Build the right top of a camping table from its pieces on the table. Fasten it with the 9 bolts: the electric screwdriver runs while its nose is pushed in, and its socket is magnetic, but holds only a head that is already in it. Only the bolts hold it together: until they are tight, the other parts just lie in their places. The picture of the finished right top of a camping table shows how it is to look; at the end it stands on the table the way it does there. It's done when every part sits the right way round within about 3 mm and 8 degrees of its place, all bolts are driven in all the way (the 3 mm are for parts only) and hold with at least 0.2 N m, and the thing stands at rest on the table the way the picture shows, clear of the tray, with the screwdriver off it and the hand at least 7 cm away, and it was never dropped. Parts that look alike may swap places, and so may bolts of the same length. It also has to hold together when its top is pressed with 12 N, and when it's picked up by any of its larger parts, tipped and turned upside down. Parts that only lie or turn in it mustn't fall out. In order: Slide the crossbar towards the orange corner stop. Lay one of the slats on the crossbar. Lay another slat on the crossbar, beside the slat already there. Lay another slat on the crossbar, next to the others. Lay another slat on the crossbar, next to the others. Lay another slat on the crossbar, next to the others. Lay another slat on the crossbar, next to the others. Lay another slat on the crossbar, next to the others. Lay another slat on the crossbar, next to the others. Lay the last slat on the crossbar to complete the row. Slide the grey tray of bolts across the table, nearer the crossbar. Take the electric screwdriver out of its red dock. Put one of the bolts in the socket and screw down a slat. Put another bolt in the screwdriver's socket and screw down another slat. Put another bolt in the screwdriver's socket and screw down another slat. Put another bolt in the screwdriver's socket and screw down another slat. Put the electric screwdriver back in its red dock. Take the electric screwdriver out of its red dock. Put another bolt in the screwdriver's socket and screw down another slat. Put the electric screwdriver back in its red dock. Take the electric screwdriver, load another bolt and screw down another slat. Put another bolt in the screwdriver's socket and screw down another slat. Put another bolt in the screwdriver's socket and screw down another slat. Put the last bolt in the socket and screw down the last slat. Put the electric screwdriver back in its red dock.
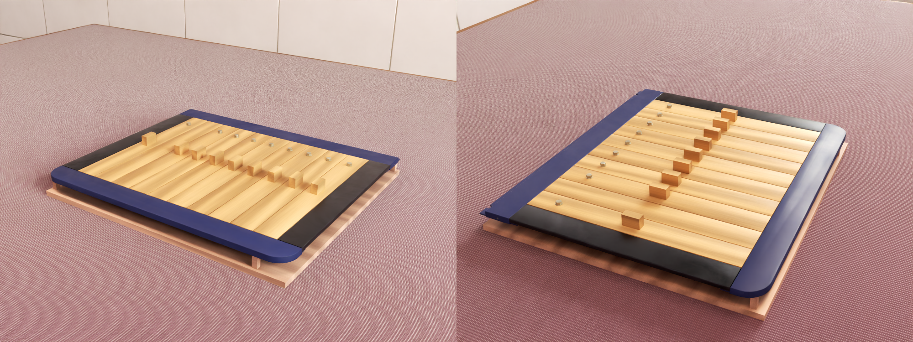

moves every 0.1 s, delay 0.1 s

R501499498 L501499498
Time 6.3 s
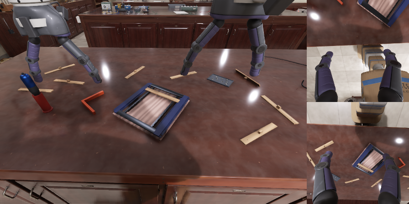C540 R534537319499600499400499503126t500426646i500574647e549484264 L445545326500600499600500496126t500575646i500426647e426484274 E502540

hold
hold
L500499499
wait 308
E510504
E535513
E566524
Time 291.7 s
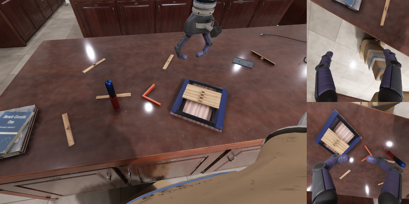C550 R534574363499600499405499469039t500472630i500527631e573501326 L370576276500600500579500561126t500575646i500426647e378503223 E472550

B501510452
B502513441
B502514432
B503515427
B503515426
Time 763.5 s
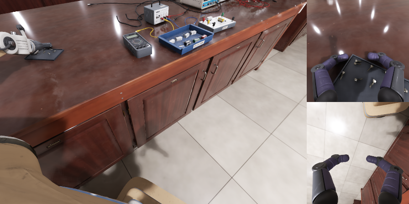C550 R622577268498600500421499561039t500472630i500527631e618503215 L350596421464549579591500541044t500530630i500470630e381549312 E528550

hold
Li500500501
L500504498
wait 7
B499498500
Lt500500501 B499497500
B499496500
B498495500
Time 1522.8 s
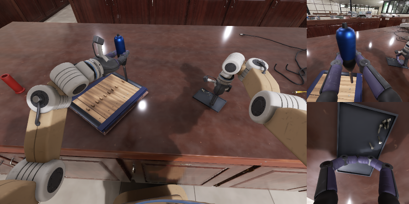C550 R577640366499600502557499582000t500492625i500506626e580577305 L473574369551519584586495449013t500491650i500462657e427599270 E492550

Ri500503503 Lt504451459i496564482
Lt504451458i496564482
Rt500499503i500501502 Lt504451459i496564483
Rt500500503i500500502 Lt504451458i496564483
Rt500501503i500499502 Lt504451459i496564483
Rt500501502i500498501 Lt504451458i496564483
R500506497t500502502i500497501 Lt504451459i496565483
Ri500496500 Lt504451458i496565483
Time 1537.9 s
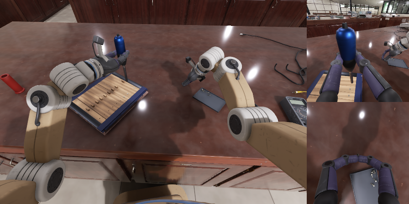C550 R545627389488588546583484553000t500493629i500506630e566587300 L473574369551519584586495449012t500491650i500462657e427599269 E492550

R459495505512493507500e495504497 Lt504451458i496563483
R458495502511492508500 Lt504451459i496563483
R460496498509492508500 Lt504451458i496564483
R459496495509492508500 L498499498499498499500t504451459i496564483
R458497492508491509500 L495501498498496498500t504451458i496564483
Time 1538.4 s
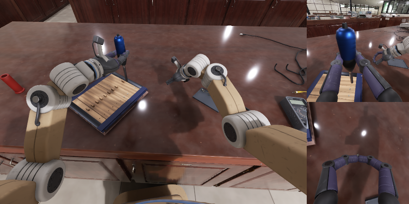C550 R521625392470574560578483560000t500494629i500506630e561591296 L473574369551519584586494449013t500491650i500461657e427599269 E492550

R458498489507490509500 L493503498497494496500t504451459i496564483
R460498486506490509500 L491504498497492495500t504451458i496564483
R460499482506490509500 L489506497495490493500t504451459i496564483
R460499480505490509500 L487508496494488492500t504451458i496564483
R461500477504489509500 L484509496493485490500t504451459i496564483
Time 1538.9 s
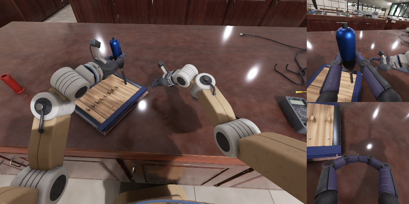C550 R501625387451562561570487570000t500494629i500506630e557594292 L469577368542521588590485460013t500491650i500461657e430602265 E492550

R462501475503488509500e493504494 L483511497492484490500t504451458i496564483
R465501473503489509500 L484511497492485491500t504451459i496564483
R466502471502488509500 L486510497493486492500t504451458i496564483
R469503469501488508500 L488511496495488493500t504451459i496564483
R473504469500489508500 L490512497496490494500t504451458i496564483
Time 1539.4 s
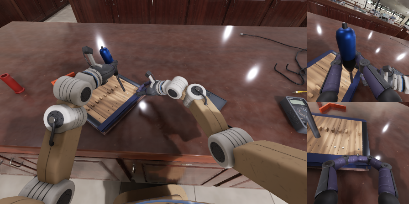C550 R480626373429548551555493583000t500494629i500506629e551598286 L461584367522528593593464489013t500491650i500461657e434606259 E492550

R477505472500490507500 L492512498496493496500t504451459i496564483
R483505478500492505500 L495511499497495497500t504451458i496564483
R487506481500494504500 L497510499t504451459i496564483
R490506485500495503500 L499508499t504451458i496564483
R493505489500497502500 L500506499t504451459i496564483
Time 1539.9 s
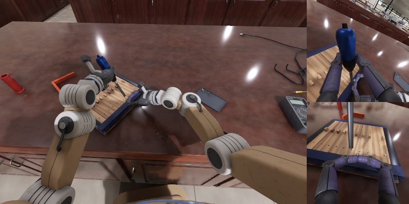C550 R469629361418541540543498590000t500494629i500506629e549599283 L457591367515532594591458500013t500491650i500461657e434607256 E492550

R496504493500498502500 L500504499t504451458i496564483
R499503496t500501500 L500502498t504451459i496564483
R500502499 Lt504451458i496564483
L501499499t504451459i496564483
Lt504451458i496564483
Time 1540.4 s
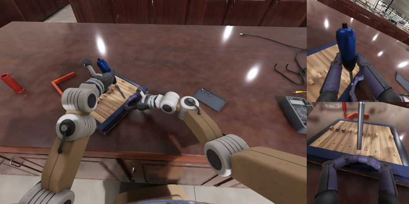C550 R468632359416539538541499591000t500494629i500506630e549599283 L457593367515531594591458500013t500491650i500461657e434608255 E492550

Lt504451459i496564483
Lt504451458i496564483
Lt504451459i496564483
Lt504451458i496564483
Lt504451459i496564483
Lt504451458i496564483
Lt504451459i496564483
Lt504451458i496564483
Lt504451459i496564483
Lt504451458i496564483
Lt504451459i496564483
Lt504451458i496564483
Lt504451459i496564483
Lt504451458i496564483
Lt504451459i496564483
Lt504451458i496564483
Lt504451459i496564483
Lt504451458i496564483
Lt504451459i496564483
Lt504451458i496564483
Lt504451459i496564483
Lt504451458i496564483
Lt504451459i496564483
Lt504451458i496564483
Lt504451459i496564483
Lt504451458i496564483
Lt504451459i496563483
Lt504451458i496563483
Lt504451459i496563483
Lt504451458i496563483
Lt504451459i496563483
Lt504451458i496563483e490498504
Lt504451459i496563483e476496508
Lt504451458i496563484e466493511
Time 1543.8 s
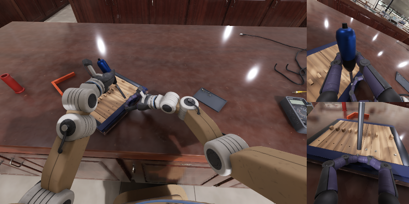C550 R467632359416539538541499591000t500494629i500506630e549599284 L457594367515531594591458500013t500491650i500462657e433608256 E492550

Lt504451459i496563484e464491513
Lt504451458i496563484e466489513
Lt504452459i496564483e475490511
Lt504451458i496564483
Lt504452459i496564483
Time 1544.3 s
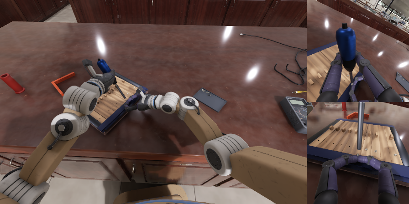C550 R468632359416539538541499591000t500494629i500506630e549599284 L457594367514531594591458500014t500490650i500460657e416604261 E492550

Lt504451458i496564483
Lt504452459i496564483
Lt504451458i496564483
Lt504452459i496564483
Lt504451458i496564483
Lt504452459i496564483
Lt504451458i496564483
Lt504452459i496564483
Lt504451458i496564483
Lt504452459i496564483
Lt504451458i496564483
Lt504452459i496564483
Lt504451458i496564483
Lt504452459i496564483
Lt504451458i496564483
Lt504452459i496564483
Lt504451458i496564483
Lt504452459i496564483
Lt504451458i496564483
Ri500495496 Lt504452459i496564483
Lt504451458i496564483
Lt504452459i496564483
L501499498t504451458i496564483
L501500497t504452459i496564483
L501501497t504451458i496564483
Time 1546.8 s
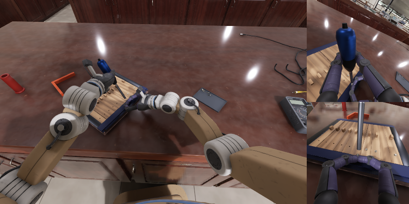C550 R468632359416539538541499591000t500494629i500506630e549599284 L457594367515532594591458500013t500491650i500461657e416603261 E492550

R501497498 L502501497t504452459i496564483
L502501497t504451458i496564483
R501498499 L501500497t504452459i496564483
Lt504451458i496564483
L501499499t504452459i496564483
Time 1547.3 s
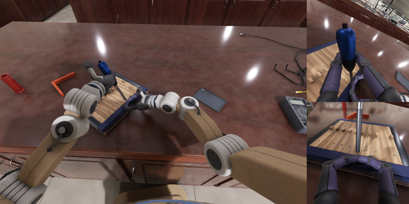C550 R468632359416539538541499591000t500494629i500506630e549599283 L458595366515531594591458500013t500491650i500461657e416604260 E492550

Lt504451458i496564483
Lt504452459i496564483
Lt504451458i496564483
Lt504452459i496564483
Lt504451458i496564483
Lt504452459i496564483
Lt504451458i496564483
Lt504452459i496564483
Lt504451458i496564483
Lt504452459i496564483
Lt504451458i496564483
Lt504452459i496564483
Lt504451458i496564483
Lt504452459i496564483
Lt504451458i496564483
Lt504452459i496564483
Lt504451458i496564483
Lt504452459i496564483
Lt504451458i496564483
Lt504452459i496564483
Lt504451458i496564483
Lt504452459i496564483
L501498498t504451458i496564483
L502499498t504452459i496564483
L502500498t504451458i496564483
L502501498t504452459i496564483
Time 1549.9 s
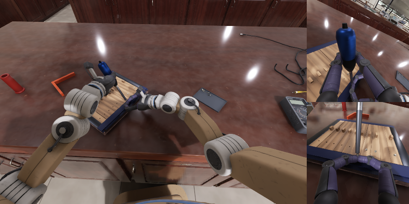C550 R468632359416539538541499591000t500494629i500506629e549599284 L458596366515532594591458500013t500491650i500461657e416604260 E492550

L503502498t504451458i496564483
L503502498t504452459i496564483
L503502498t504451458i496564483
L502502498t504452459i496564483
L502502498t504451458i496564483
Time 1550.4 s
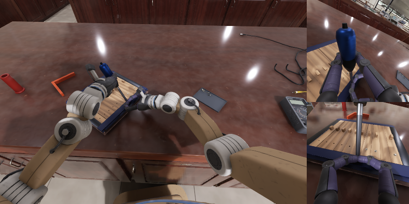C550 R468632359416539538541499591000t500493629i500506630e549599283 L459597365515531594591458500013t500491650i500461657e416604260 E492550

L503503498t504452459i495564483
L503504498t504451458i495564483
Lt504452459i495564483
Ri500494496 Lt504451458i495564483
Ri500495496 Lt504452459i495564483
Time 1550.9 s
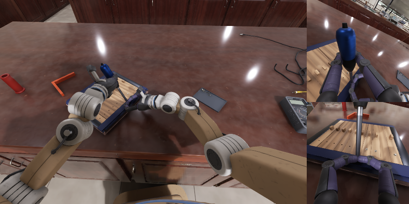C550 R468632359416539538541499591000t500493629i500506630e549599284 L459598365515531594591458500013t500491650i500461657e417605260 E492550

Rt500503499i500494496 Lt504451458i495564483
L501500499t504452459i495564483
Rt500503499i500496498 L500497499t504451458i495564483
Ri500498500 L500497499t504452459i495564483
Lt504451458i495564483
